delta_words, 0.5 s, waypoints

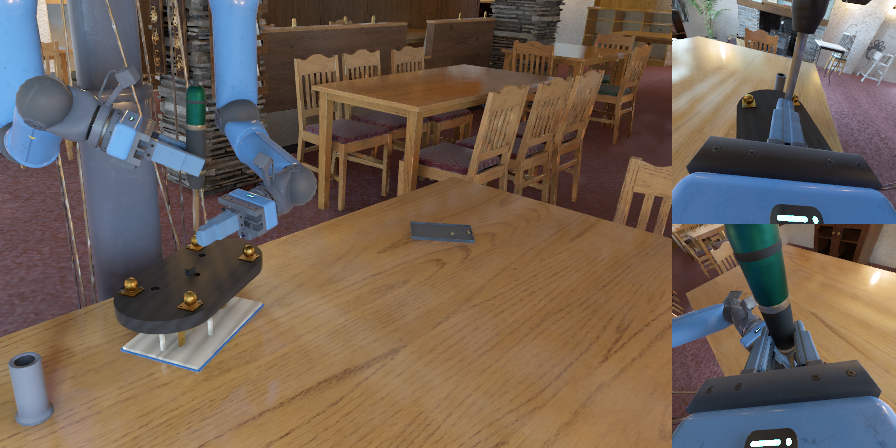R -208 277 904, 90 41 16, 18 0 -98, 30. L -201 404 912, -63 15 -76, -77 -1 63, 0. Base. Camera 573, 1 38 92, 100 -3 0

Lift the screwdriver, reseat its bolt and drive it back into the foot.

R up 1 tipaway 0 close 30 L right 2 down 1 away 1 open 15 B500500500
